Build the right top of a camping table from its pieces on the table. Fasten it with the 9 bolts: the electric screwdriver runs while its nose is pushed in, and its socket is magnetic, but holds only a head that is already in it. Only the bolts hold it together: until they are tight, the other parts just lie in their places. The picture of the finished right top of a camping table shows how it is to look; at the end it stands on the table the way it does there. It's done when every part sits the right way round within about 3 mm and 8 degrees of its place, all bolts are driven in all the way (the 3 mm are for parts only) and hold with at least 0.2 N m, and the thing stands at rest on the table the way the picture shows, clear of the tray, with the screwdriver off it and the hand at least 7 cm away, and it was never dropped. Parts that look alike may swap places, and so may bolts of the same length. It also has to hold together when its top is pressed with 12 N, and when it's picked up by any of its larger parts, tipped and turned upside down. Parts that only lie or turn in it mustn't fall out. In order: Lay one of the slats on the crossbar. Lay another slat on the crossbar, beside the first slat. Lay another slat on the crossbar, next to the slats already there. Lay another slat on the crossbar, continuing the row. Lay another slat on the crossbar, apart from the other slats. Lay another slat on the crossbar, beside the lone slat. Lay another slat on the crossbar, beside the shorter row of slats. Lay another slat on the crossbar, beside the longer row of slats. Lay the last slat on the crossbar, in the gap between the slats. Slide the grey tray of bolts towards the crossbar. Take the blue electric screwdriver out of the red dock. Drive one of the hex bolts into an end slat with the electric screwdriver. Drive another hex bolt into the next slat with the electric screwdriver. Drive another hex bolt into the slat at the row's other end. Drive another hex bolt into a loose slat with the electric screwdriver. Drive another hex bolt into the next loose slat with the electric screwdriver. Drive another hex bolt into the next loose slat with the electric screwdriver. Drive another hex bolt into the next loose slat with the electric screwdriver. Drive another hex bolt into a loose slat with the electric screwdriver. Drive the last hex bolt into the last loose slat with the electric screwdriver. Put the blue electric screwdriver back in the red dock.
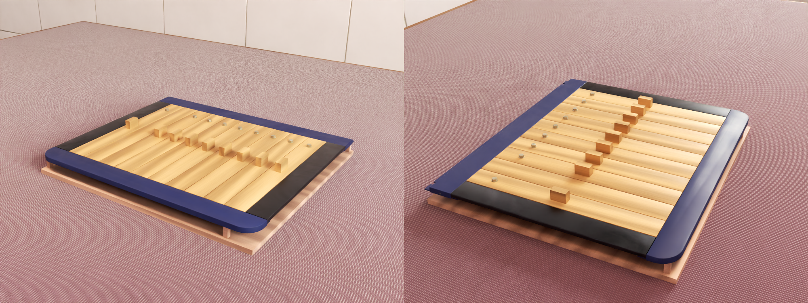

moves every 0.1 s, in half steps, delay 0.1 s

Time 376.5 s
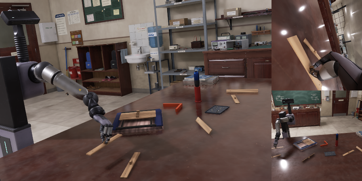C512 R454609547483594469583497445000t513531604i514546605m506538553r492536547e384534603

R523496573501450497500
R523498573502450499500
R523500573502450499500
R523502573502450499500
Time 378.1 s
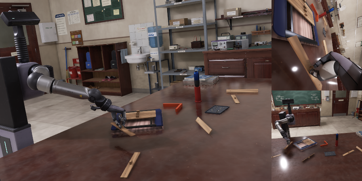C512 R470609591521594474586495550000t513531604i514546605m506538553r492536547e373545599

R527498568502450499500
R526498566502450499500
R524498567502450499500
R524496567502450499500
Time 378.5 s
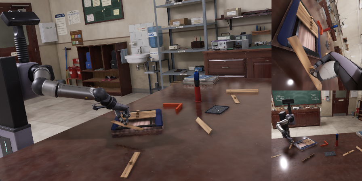C512 R475609601527595482569494572000t513531604i514546605m506538553r492536547e377552601

R524496567500450500500
R525498569501450502500
R526500571501450502500
R526500571503450501500
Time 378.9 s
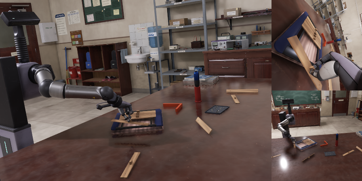C512 R479609611531595491547494588000t513531604i514546605m506538553r492536547e385556603

R526498571502450499500
R524498567502452499500
R521504553500460500500
R514508538500470500500
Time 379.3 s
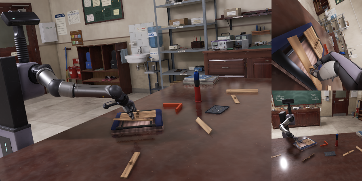C512 R483609622532595500521493597000t513531604i514546605m506538553r492536547e394557608

R509508523
hold
hold
hold
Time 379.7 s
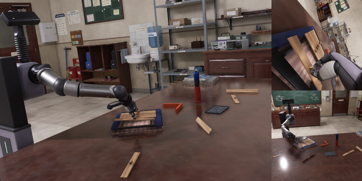C512 R485610626532595503511493599000t513531604i514546605m506538553r492536547e400557611

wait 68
Rt502510497
hold
hold
Rt502511496i501490496
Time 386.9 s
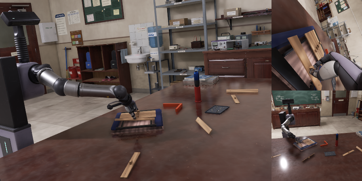C512 R485610626532595504511493599000t513531604i514546605m506538553r492536547e400557611

hold
hold
hold
hold
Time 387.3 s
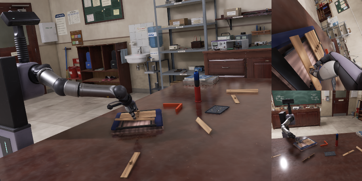C512 R485610626532595504511493599000t514531604i514546605m506538553r492536547e400557611

Ri502490496
hold
hold
hold
hold
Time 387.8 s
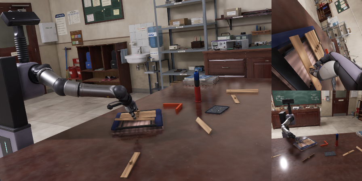C512 R485610626532595504511493599000t514531604i514547605m506538553r492536547e400557611

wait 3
Rt501510497
hold
hold
R497506502500498500500
R497516502
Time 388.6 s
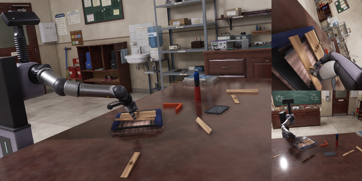C512 R485610626532595504511493599000t514531604i514546605m506538553r492536547e400557611

R497526502500496500500
R497534499502494499500
R498530501501496497500
R500522500
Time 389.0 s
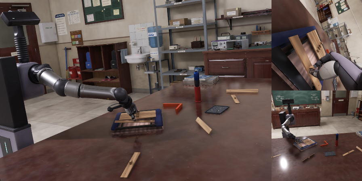C512 R484614626532595504509492599000t514531604i514546605m506538553r492536547e401559612

R503514501500498496500
R506508499499500494500
R506506499499500494500
R502504496499500494500
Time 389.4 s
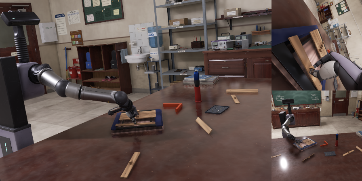C512 R485618625534594505508492599000t514531604i514546605m506538553r492536547e402560613

R497504495499500494500
R493504492500500496500
R493504492
R497506495
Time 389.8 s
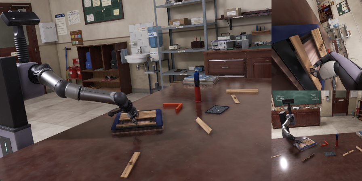C512 R485618625537593505508492599000t513532604i514547605m506538553r492536547e401561612

hold
hold
hold
hold
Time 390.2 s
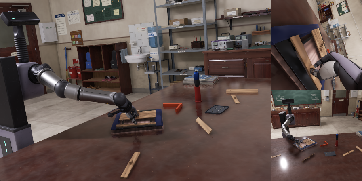C512 R485618624537593505508492599000t513532603i514548605m506538553r492536547e401561612

Rt502508497
hold
hold
hold
hold
hold
hold
hold
hold
hold
hold
hold
hold
hold
hold
hold
Ri502488496
hold
hold
hold
hold
hold
hold
hold
hold
hold
Rt503508497
hold
Ri501487495
Rt503508498
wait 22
Rt503507497
hold
hold
hold
hold
hold
hold
hold
hold
hold
hold
hold
hold
hold
hold
hold
hold
hold
hold
R497498499t502507498
R497486499
R497474499i502487495
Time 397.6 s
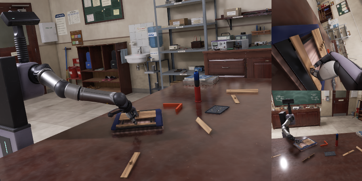C512 R485618624537593505508492599000t513532603i513547605m506538553r492536547e401561612

R497462502t502509497
R497466502t502510497i502489496e493496497
R498478504
hold
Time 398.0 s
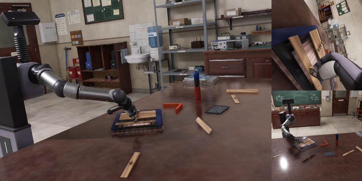C512 R485614624537593505508492599000t514530604i514546605m506538553r492536547e400559611

R499496503
hold
hold
hold
hold
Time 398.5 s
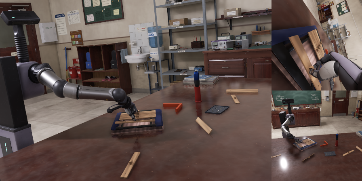C512 R485613624537593505508492599000t514530604i514546605m506538553r492536547e399560611

hold
hold
hold
hold
hold
Rt501511497
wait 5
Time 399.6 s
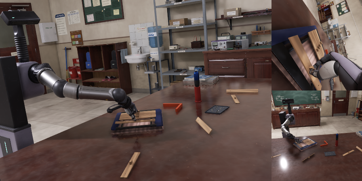C512 R485613624537593505508492599000t513530605i514546605m506538553r492536547e399560611

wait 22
Rt500511496
hold
hold
hold
hold
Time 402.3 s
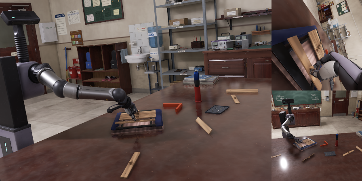C512 R485613624537593505508492599000t513531604i514546605m506538553r492536547e399560611

hold
hold
Rt502510496
hold
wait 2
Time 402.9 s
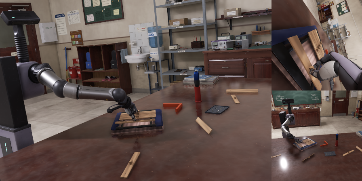C512 R485613624537593505508492599000t513530604i514546605m506538553r492536547e399560611

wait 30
Rt501510497
hold
hold
hold
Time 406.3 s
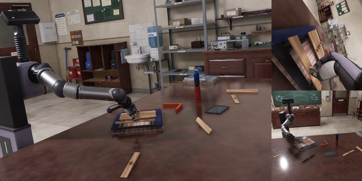C512 R485613624537593505508492599000t513530604i514546605m506538553r492536547e399560611

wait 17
Ri502490496
hold
hold
hold
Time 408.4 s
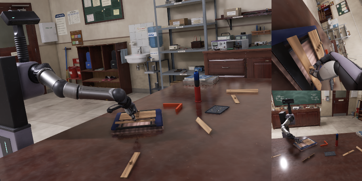C512 R485613624537593505508492599000t513530604i515546605m506538553r492536547e399560611

hold
hold
Rt502511497
hold
R499504505497498502500
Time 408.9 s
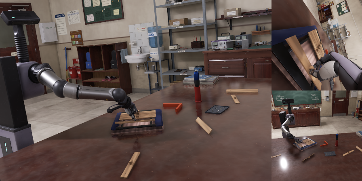C512 R485613624537593505508492599000t513530604i515546605m506538553r492536547e399560611

R500516512492496507500
R501522513492496507500t501511496
R500524512493496504500
R502516508
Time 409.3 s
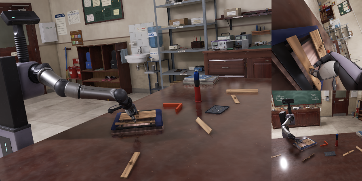C512 R485615625534594503506495600000t513531604i515546605m506538553r492536547e401559612

R508510505
R507506500500500496500
R505504497499500491500
R498504492
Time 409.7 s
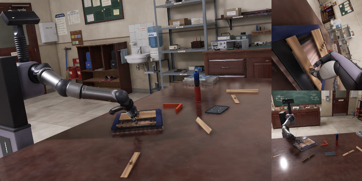C512 R486617625535594502505496600000t513531604i515546605m506538553r492536547e403559614

R497502490499500494500
R498504492
hold
R499504498t502509497i501488495
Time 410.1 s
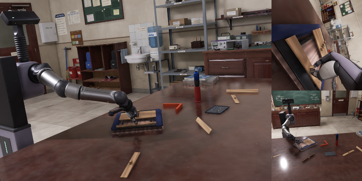C512 R486618624538592502505496600000t513531604i515547606m506538553r492536547e401560613

hold
hold
hold
Rt503509497
hold
hold
hold
hold
hold
hold
hold
hold
hold
hold
hold
hold
hold
hold
hold
hold
hold
hold
hold
hold
hold
Rt504509497
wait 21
Ri501489496
hold
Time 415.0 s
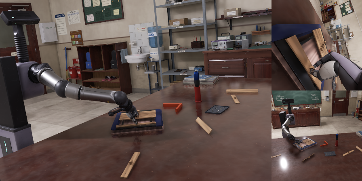C512 R486618624538592502505496600000t513531604i514547605m506538553r492536547e401560613

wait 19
R499496498
R499484498
R499474498
R498464501
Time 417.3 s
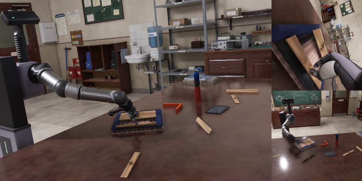C512 R486617624538592501505496600000t514531604i514547605m506538553r492536547e401560613

R497468502t502510497
R498478504
Rt500510497
hold
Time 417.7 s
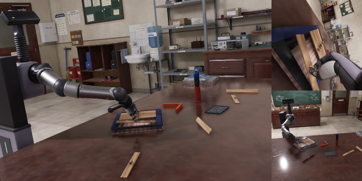C512 R486613623538592501505496600000t515531604i514546605m506538553r492536547e400558611

hold
Rt499510496
Ri502489495
hold
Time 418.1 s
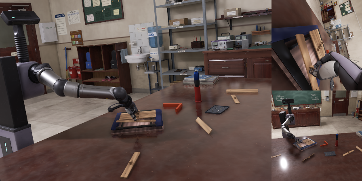C512 R486612624538592501505496600000t515531604i513546605m506538553r492536547e400558611

hold
Ri502489496
hold
hold
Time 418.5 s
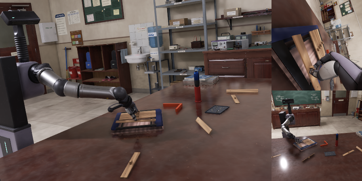C512 R486612624538592501505496600000t514531604i514546605m506538553r492536547e400558611

hold
hold
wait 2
Rt500510497
hold
